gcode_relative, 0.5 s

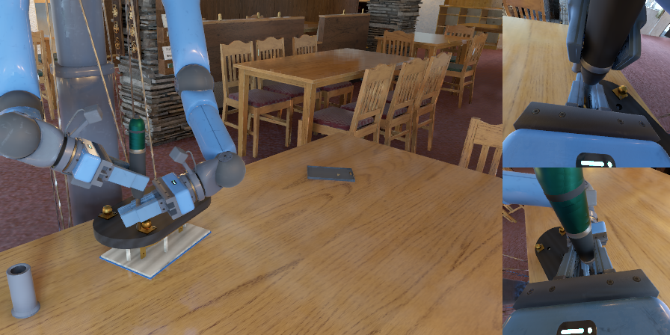R 527 -105 216, 11 86 -50, 99 -14 -2, 30. L 522 -129 139, -15 -95 -28, -99 15 2, 14. Base. Camera 1291 -403 573, -74 55 -38, 58 81 3

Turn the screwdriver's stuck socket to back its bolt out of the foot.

T1 G91 G1 X-0.5 Y0.6 Z0.4 A-1.0 B-0.9 C-0.2 S0.0
T2 G91 G1 X1.0 Y0.6 Z0.4 A-0.1 B-0.4 C2.7 S0.0
